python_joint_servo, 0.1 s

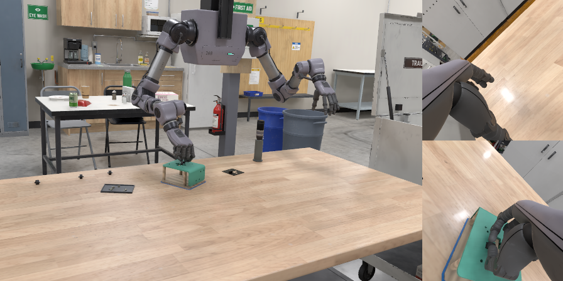R joints -12 24 109 32 -60 -13, 418 -348 76, 0 0 -100, 95 33 0, 0, tips 15 35 109, 21 54 110, 5 44 68, -12 41 61, -27 38 55. L joints 1 34 131 33 -88 13, 447 341 271, 0 0 -100, -98 17 0, 96, tips 15 12 123, 26 -105 124, 5 -106 125, -16 -106 122, -40 -102 103. Torso joints 527. Base. Camera 1881 -1093 560, -84 50 -23, 50 87 6
right.servo_j([-0.203, 0.421, 1.904, 0.556, -1.040, -0.230])
right.gripper.move(0.000)
right.move_thumb(0.015, 0.035, 0.109)
right.move_index(0.021, 0.054, 0.110)
right.move_middle(0.005, 0.044, 0.068)
right.move_ring(-0.012, 0.041, 0.061)
right.move_little(-0.027, 0.038, 0.055)
left.servo_j([0.013, 0.598, 2.287, 0.570, -1.531, 0.235])
left.gripper.move(0.096)
left.move_thumb(0.015, 0.012, 0.123)
left.move_index(0.026, -0.105, 0.124)
left.move_middle(0.005, -0.106, 0.125)
left.move_ring(-0.016, -0.106, 0.122)
left.move_little(-0.040, -0.102, 0.103)
torso.move(0.527)
base.move(0.000, 0.000, 0.000)

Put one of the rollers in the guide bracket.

right.servo_j([-0.204, 0.418, 1.896, 0.552, -1.031, -0.235])
right.move_thumb(0.015, 0.037, 0.108)
right.move_index(0.022, 0.051, 0.108)
right.move_middle(0.005, 0.044, 0.069)
right.move_ring(-0.011, 0.041, 0.062)
left.servo_j([0.012, 0.596, 2.288, 0.568, -1.532, 0.235])
